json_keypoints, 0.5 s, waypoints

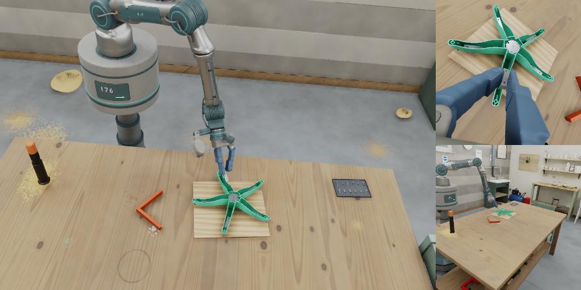R 449 511 94, 58 24 -78, 46 -88 7, 10. Base. Camera 1512 493 1283, -71 -1 -70, -7 100 6
{"arm": {"points": [379.6, 482.4, 187.6, 441.9, 524.3, 92.8, 456.0, 497.4, 95.0]}, "base": [0.0, 0.0, 0.000]}

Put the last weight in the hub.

{"arm": {"points": [379.8, 481.9, 179.7, 443.3, 521.8, 85.1, 455.1, 499.3, 87.0]}, "base": [0.0, -0.3, 0.000]}
